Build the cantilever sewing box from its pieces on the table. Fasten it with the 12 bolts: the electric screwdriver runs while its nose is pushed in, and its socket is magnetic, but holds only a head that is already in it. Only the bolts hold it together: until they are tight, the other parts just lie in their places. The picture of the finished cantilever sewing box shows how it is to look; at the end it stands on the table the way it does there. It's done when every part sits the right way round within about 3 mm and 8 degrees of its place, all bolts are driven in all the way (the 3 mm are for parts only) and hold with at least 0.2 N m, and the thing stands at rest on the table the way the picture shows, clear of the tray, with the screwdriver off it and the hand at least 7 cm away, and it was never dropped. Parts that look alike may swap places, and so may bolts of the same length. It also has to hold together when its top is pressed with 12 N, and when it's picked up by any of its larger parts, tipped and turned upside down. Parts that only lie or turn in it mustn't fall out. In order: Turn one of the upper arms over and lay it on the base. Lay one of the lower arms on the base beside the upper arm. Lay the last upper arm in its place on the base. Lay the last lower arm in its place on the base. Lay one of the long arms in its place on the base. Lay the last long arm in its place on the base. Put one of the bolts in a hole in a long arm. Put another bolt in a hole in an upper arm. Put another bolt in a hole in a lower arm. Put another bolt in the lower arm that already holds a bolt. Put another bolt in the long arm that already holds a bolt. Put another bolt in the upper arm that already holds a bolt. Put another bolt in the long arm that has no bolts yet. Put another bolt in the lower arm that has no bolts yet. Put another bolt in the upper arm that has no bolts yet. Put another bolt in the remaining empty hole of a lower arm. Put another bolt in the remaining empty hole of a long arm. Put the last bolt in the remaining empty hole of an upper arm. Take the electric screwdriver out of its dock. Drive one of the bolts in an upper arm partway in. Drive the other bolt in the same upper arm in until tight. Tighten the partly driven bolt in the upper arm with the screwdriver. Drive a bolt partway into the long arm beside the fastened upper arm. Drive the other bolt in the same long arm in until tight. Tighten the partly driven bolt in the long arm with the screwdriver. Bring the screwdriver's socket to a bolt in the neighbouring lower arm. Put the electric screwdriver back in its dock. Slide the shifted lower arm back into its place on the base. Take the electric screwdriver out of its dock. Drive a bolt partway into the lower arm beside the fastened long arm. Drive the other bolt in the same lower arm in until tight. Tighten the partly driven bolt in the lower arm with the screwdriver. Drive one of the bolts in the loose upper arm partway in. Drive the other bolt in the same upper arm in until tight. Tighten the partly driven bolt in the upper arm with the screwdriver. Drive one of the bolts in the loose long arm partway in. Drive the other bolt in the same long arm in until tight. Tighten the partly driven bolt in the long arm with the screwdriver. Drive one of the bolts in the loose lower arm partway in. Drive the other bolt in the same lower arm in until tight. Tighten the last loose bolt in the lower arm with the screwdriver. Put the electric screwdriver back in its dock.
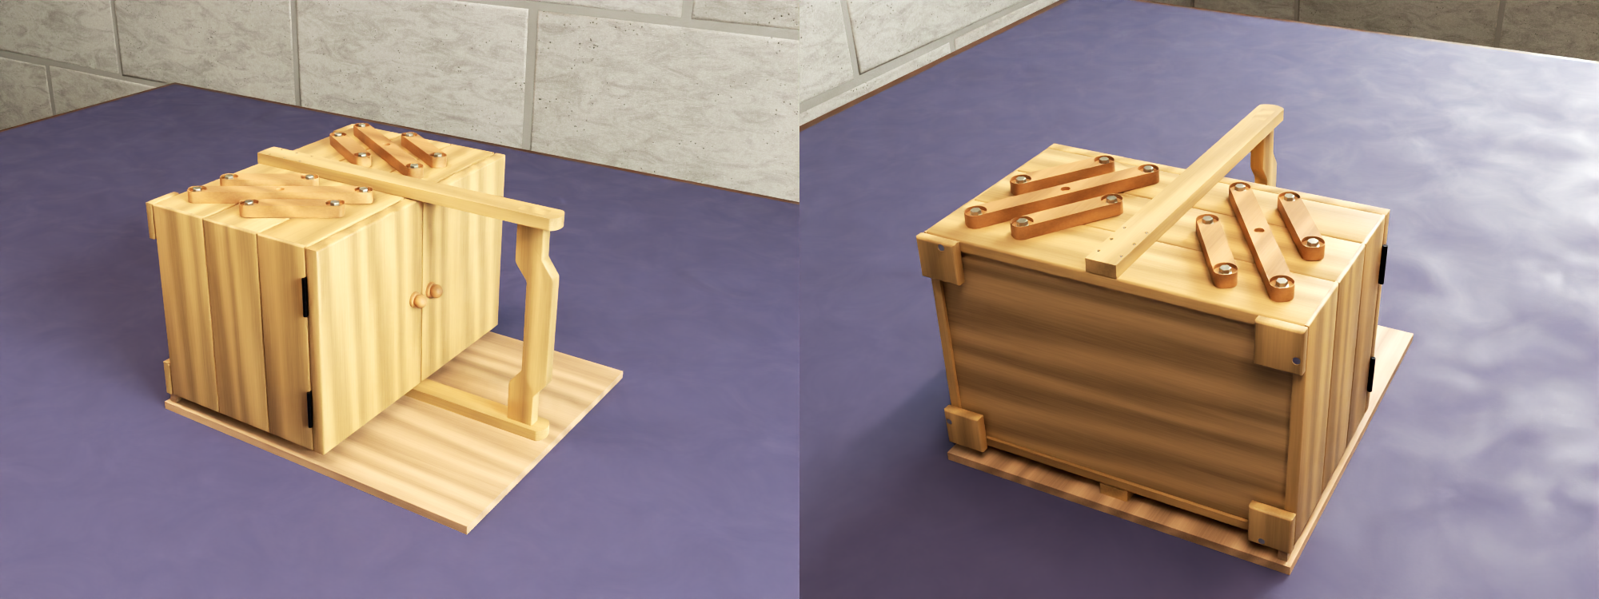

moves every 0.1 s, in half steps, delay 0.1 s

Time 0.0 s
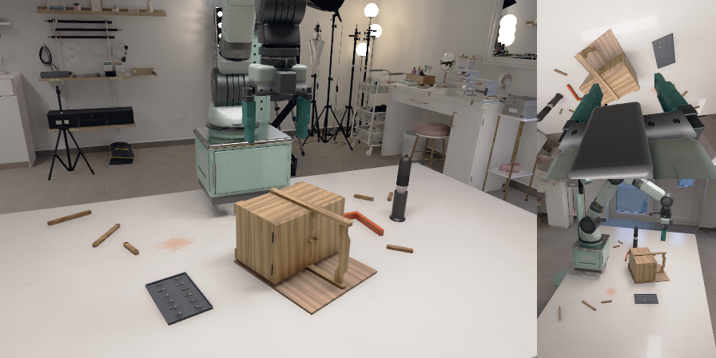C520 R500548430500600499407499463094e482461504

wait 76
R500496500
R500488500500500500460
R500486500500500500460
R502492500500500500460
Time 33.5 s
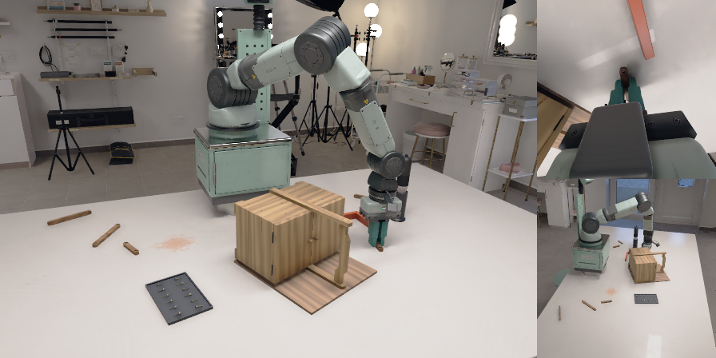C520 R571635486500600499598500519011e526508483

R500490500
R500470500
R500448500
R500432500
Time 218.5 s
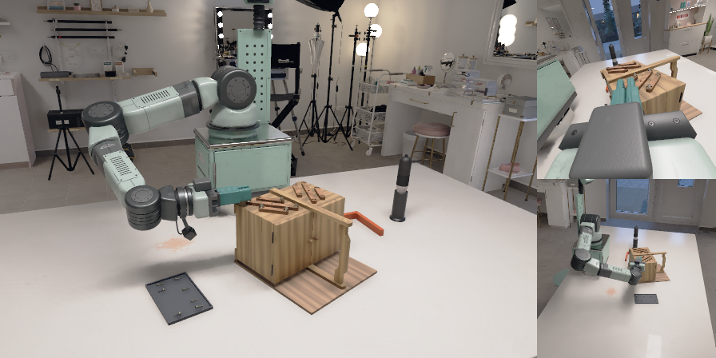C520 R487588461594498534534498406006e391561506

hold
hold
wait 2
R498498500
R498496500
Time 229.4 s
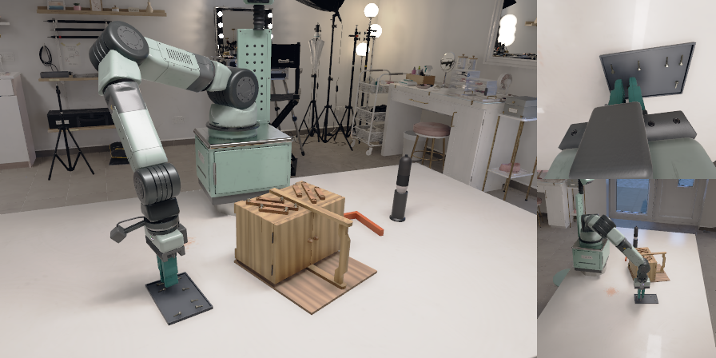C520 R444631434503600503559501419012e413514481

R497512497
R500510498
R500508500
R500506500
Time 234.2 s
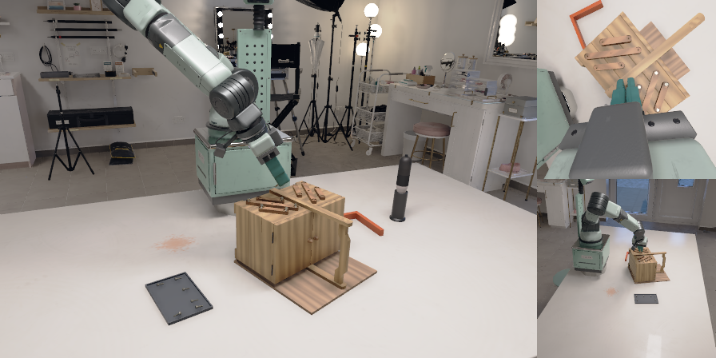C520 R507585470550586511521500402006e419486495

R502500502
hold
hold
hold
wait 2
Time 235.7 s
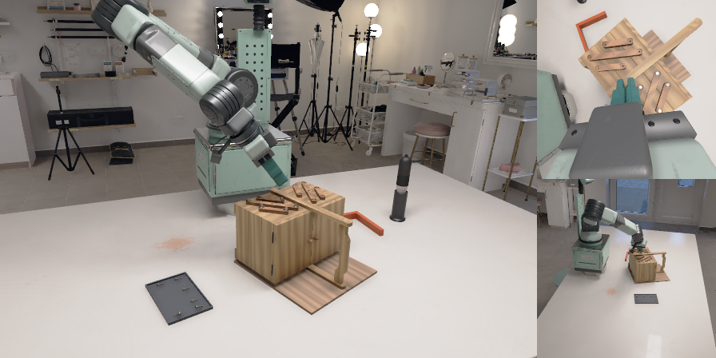C520 R505585470561578513521500402006e408497497

R455510492510498436500
R462510494509500439500
R472510496509500447500
R485508497506500464500
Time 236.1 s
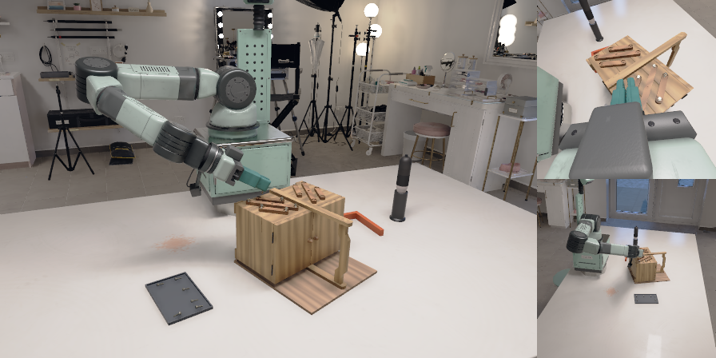C520 R496587468588543518522497402006e386538510

R494506499504498481500
R498504500
hold
R500502500
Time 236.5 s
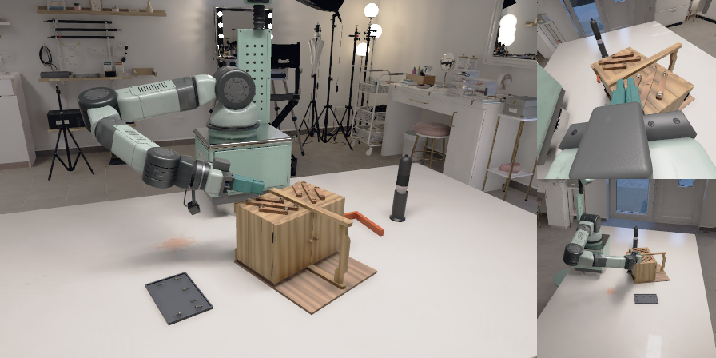C520 R494588468594526520522496402006e385553515

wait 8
R500500498
R500504498
hold
R500506500
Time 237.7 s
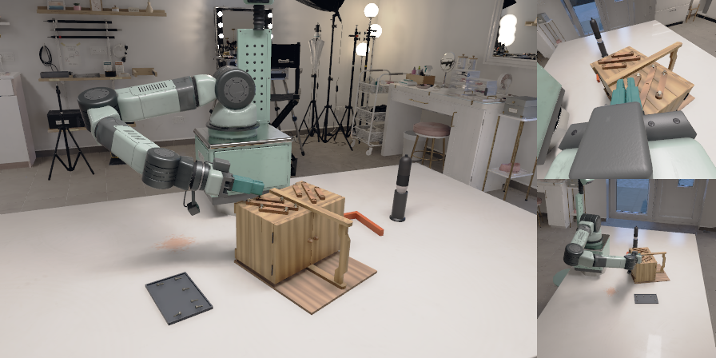C520 R494588467594527520522496402006e385553515

R500506500
R500506500
R500504500
R500504500
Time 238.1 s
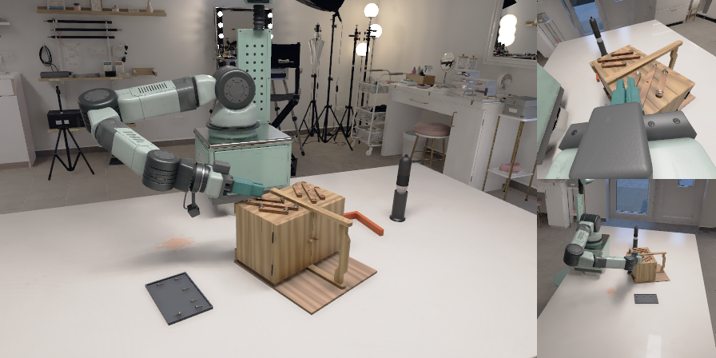C520 R494589467594527520522496402006e386554515

hold
hold
hold
R500502500
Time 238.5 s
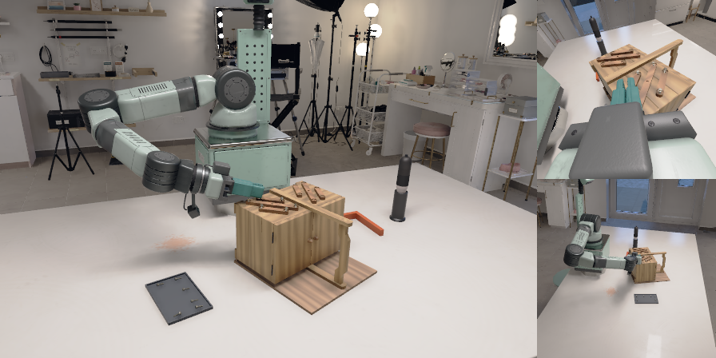C520 R494590467594527520522496402006e386554515

hold
hold
hold
hold
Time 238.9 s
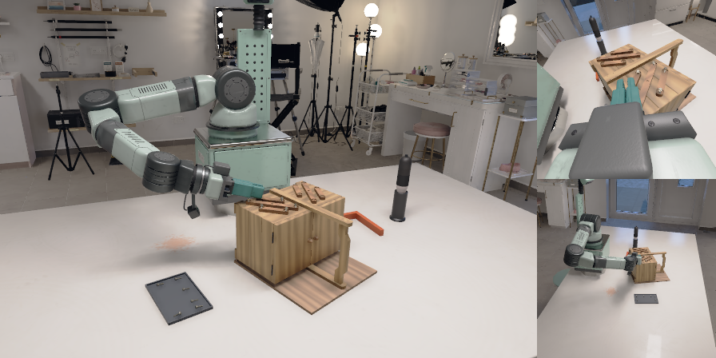C520 R494590467594527520522496402006e386554514

hold
hold
hold
hold
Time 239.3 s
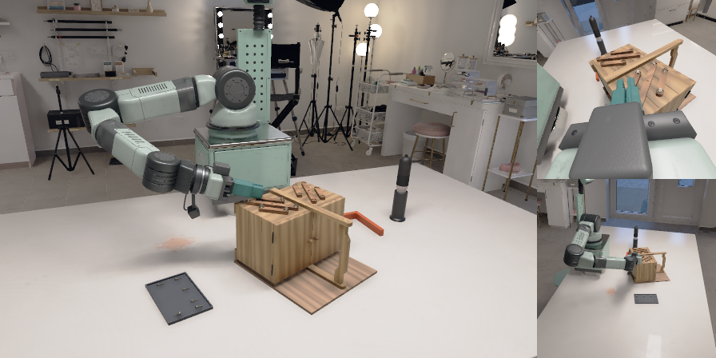C520 R494590467594527520522496402006e386554514

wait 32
R500500500500500498515
R500500500500500498508
hold
hold
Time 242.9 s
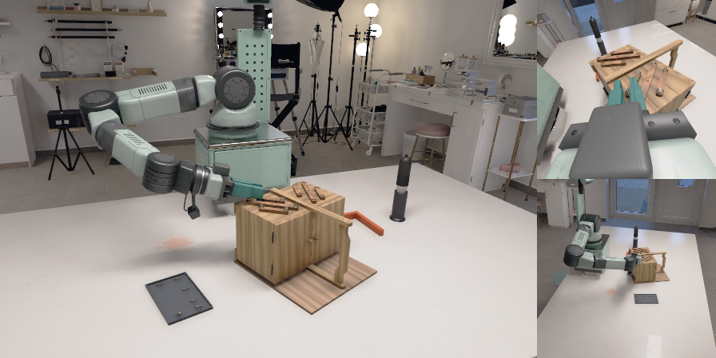C520 R494590467594526520522496402014e386555515

R500498500
R500490500
R502480500
R501468496500502502500
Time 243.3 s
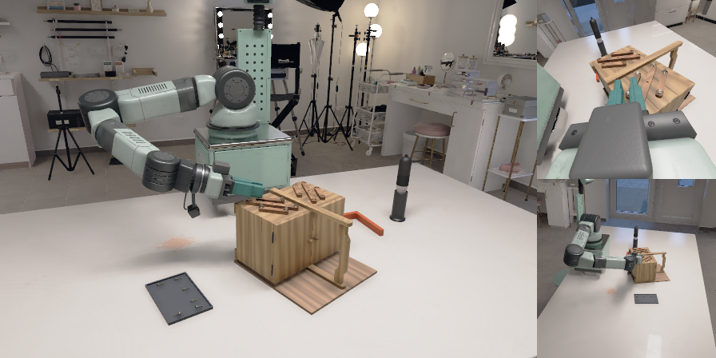C520 R494589467594526520522496402014e386554515

R501462487499506504500
R501472459498518509500
R500490428499532513503
R492500399500546520500
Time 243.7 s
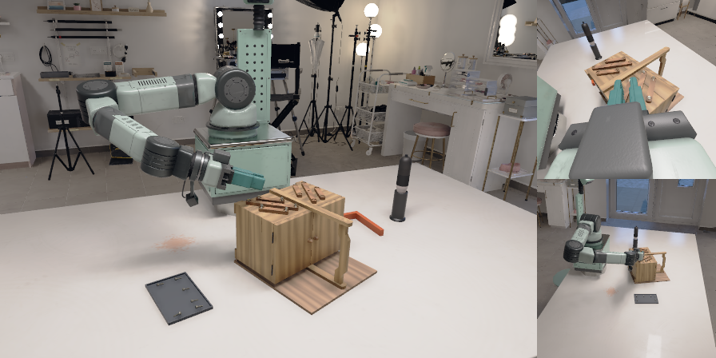C520 R494583461595531511513496401014e385548514

R482504381501556524500
R468508376504562526495
R458510384508562525500
R445508393510562526500
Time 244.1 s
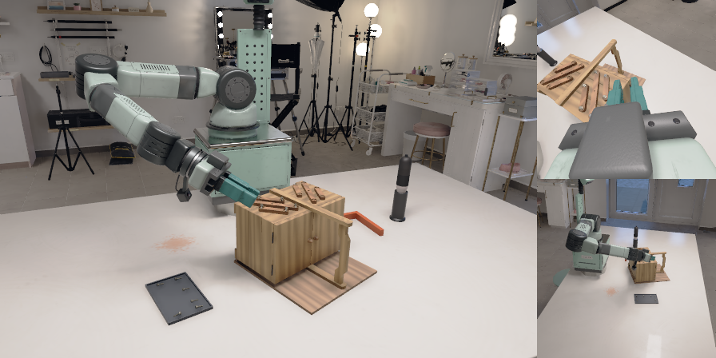C520 R489584437585547475473497404016e387531509

R435508404512562526500
R426508418515562523500
R421506432517560521500
R416506443521562520500
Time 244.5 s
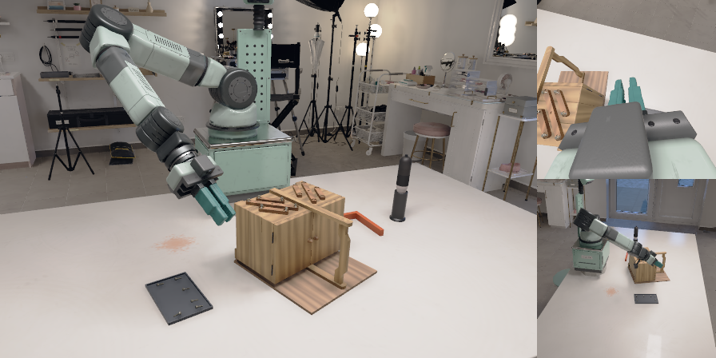C520 R474585416554565447431498428012e404498501

R415508458522562518500
R416506472524562515500
R419504485525562513500
R424502499525562511500
